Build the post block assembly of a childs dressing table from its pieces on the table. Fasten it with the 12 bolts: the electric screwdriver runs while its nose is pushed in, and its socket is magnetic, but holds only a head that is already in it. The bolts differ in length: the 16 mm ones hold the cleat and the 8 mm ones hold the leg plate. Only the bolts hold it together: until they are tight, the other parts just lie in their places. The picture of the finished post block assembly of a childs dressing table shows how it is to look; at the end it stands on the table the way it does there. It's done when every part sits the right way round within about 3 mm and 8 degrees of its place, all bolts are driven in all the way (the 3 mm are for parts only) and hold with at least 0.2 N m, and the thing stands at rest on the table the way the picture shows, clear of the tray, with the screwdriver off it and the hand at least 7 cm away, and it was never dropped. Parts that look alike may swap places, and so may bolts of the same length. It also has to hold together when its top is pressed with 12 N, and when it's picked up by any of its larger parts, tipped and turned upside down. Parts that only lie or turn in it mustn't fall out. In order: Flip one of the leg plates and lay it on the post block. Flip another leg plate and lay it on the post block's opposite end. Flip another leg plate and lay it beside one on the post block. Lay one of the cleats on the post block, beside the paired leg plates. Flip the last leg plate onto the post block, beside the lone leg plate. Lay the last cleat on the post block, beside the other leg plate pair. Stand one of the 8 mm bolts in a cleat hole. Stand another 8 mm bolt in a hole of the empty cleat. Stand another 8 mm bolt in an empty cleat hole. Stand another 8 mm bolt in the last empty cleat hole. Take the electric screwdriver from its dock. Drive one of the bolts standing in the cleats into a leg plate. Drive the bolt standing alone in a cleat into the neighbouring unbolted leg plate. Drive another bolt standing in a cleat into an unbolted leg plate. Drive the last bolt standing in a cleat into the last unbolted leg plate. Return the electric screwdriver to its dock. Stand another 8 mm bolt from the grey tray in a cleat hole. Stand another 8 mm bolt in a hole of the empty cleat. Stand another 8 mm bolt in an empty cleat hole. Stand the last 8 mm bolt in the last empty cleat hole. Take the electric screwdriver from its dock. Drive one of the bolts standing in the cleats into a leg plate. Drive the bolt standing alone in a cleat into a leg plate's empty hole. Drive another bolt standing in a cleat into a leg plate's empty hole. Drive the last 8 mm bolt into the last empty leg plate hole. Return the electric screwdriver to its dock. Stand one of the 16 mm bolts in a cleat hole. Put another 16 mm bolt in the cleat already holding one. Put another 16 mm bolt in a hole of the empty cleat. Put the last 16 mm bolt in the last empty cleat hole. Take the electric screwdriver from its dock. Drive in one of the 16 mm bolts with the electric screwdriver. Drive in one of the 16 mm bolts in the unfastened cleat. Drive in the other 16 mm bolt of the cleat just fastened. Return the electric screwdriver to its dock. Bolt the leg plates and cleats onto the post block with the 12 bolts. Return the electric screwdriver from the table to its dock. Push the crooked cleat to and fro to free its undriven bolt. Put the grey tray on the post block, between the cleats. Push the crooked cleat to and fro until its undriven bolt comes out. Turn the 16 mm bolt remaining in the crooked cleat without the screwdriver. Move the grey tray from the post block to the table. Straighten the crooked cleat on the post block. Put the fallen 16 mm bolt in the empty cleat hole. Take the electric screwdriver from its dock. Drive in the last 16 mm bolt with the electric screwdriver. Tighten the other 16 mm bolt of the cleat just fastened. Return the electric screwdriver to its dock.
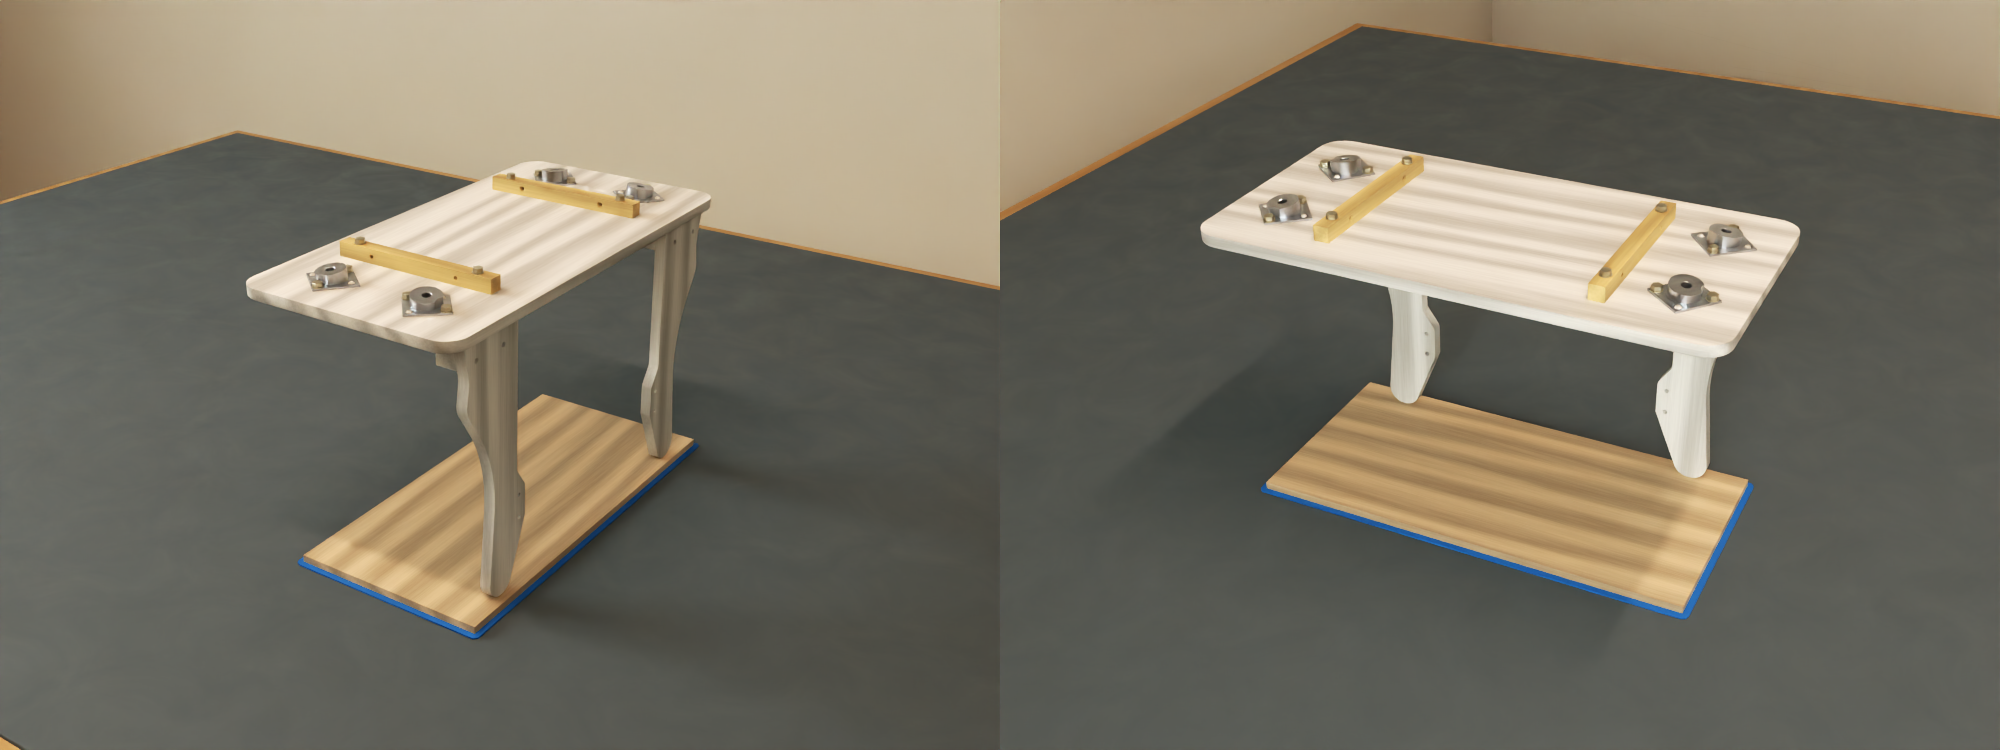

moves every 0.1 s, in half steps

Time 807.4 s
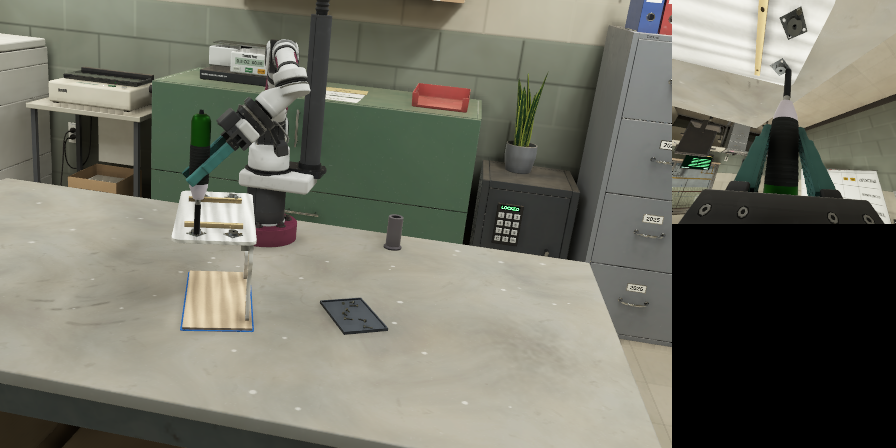C519 R440591569433570476534500406035

hold
hold
hold
hold
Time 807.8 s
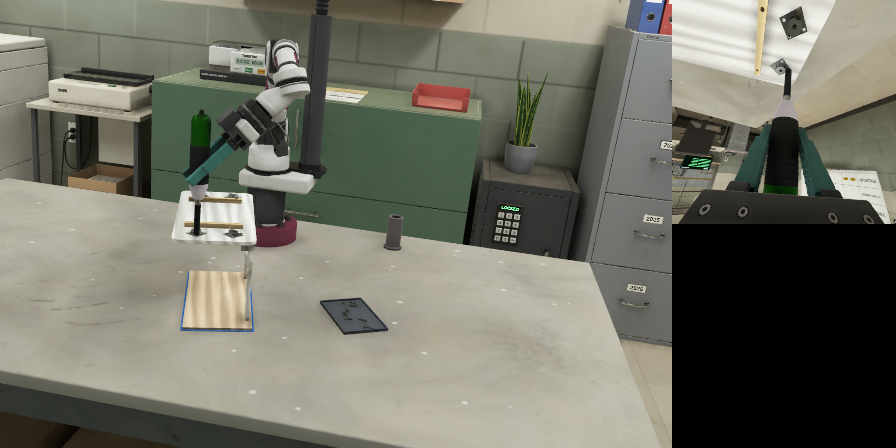C519 R440591569433570476534500406035

R500506500
hold
hold
hold
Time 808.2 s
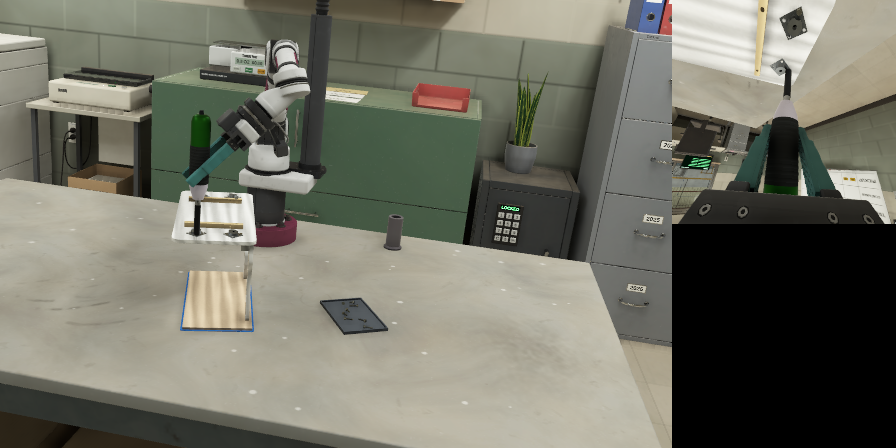C519 R440591569433570476534500406035

hold
hold
R498506501
hold
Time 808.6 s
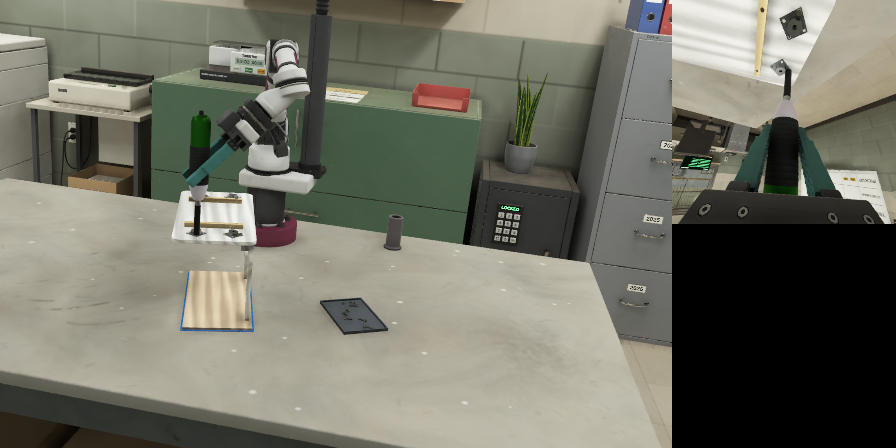C519 R440592569433570476534500406035

hold
hold
R500506500
hold
